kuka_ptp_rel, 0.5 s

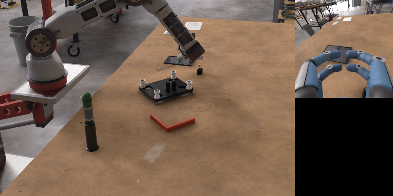R joints -26 61 84 82 65 -45, 797 503 82, -27 87 -41, 96 26 -9, 10, tips 18 -13 130, 18 13 129, -18 13 129, -18 -12 129. Torso joints 380. Base. Camera 1272 -1524 928, -29 84 -46, 95 31 -4

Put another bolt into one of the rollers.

PTP_REL {A1 -8.26, A2 -6.36, A3 2.65, A4 -16.03, A5 -15.69, A6 21.68}
GRIP(13.0)
SET_thumb({thumb_x 0.0, thumb_y -1.9, thumb_z 1.9})
SET_index({index_x 0.0, index_y 1.8, index_z 1.9})
SET_middle({middle_x 0.0, middle_y 1.8, middle_z 1.9})
SET_ring({ring_x 0.0, ring_y -2.6, ring_z 2.0})
